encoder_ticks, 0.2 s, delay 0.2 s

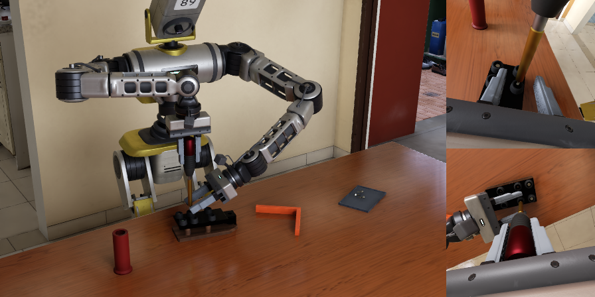R joints 104 32 -96 105 -78 89 78, 412 -94 222, 0 0 -100, -11 -99 0, 32. L joints 77 25 -111 89 -24 24 -90, 409 -88 78, -9 -88 -47, -99 10 0, 44. Torso joints 379. Base. Camera 1903 -668 916, -84 38 -39, 41 91 0
3228,2411,960,3241,1158,3056,2940,32,2930,2330,788,3066,1774,2318,1023,44,379,0,0,2048

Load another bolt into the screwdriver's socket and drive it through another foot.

3222,2413,956,3247,1151,3049,2943,22,2930,2330,788,3067,1774,2318,1024,44,379,0,0,2048
